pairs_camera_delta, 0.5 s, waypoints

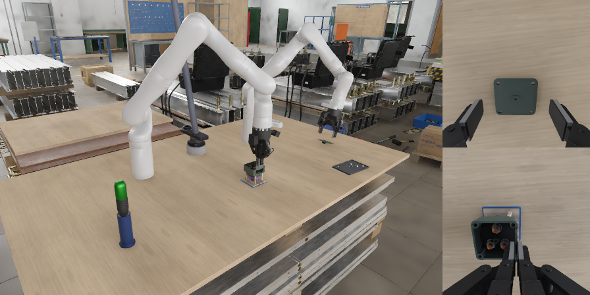R 157 51 1271, -1 92 38, 60 31 -74, 2. L 588 -78 1736, -24 94 23, -55 -33 77, 84. Camera 645, 1 -92 -38

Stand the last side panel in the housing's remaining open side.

R: position x=+0 y=+4 z=+1 rotation rx=+0.1 ry=+0.1 rz=+0.0 grip=-1 | L: position x=+0 y=+0 z=+0
